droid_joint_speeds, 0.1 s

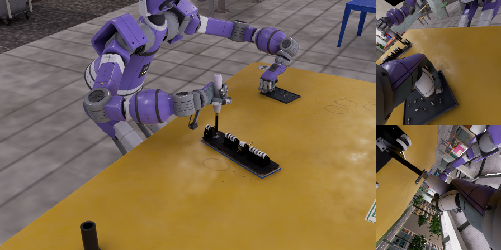R joints 76 63 -40 100 -31 52 13, 560 -154 182, 76 64 -7, -64 76 -4, 0, tips 35 64 102, 20 38 67, 5 37 67, -9 35 61. L joints 92 56 -59 78 111 -91 -93, 494 279 0, -1 -3 -100, 34 94 -3, 0, tips 18 -40 105, 19 -55 107, 7 -44 65, -10 -41 57. Torso joints 291. Base. Camera 1275 -1522 905, -49 73 -48, 84 54 -3

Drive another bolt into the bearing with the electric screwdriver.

[0.00, 0.00, 0.00, 0.00, 0.00, 0.00, 0.00, 1.00, 0.000, 0.000, 0.000, 0.000, 0.000, 0.000, 0.000, 0.000, 0.000, 0.000, 0.000, 0.000, 0.00, 0.00, 0.00, 0.00, 0.00, 0.00, 0.00, 1.00, 0.000, 0.000, 0.000, -0.001, 0.017, -0.005, 0.000, -0.010, -0.009, 0.000, 0.000, 0.000, 0.000, 0.000, 0.000, 0.00]
